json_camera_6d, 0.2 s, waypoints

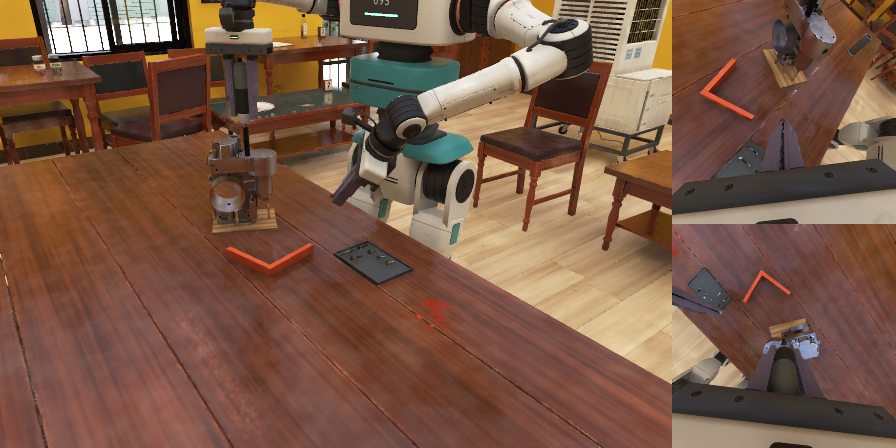R -197 -244 1110, 0 90 43, -98 -10 19, 30. L 7 -57 1107, -45 52 72, 13 -76 63, 3. Base. Camera 553, 1 -90 -44
{"right": {"position": [-0.197, -0.244, 1.110], "rotation": [-0.211, 0.423, -0.881, -0.977, -0.095, 0.189], "gripper": 0.030}, "left": {"position": [0.007, -0.057, 1.107], "rotation": [-0.881, -0.383, -0.278, 0.133, -0.764, 0.631], "gripper": 0.003}, "base": [0.000, 0.000, 0.000]}

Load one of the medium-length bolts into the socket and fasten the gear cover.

{"right": {"position": [-0.197, -0.238, 1.113], "rotation": [-0.211, 0.425, -0.880, -0.977, -0.092, 0.190], "gripper": 0.000}, "left": {"position": [-0.017, -0.091, 1.124], "rotation": [-0.743, -0.608, -0.279, 0.358, -0.714, 0.602], "gripper": 0.000}, "base": [0.000, 0.000, 0.000]}
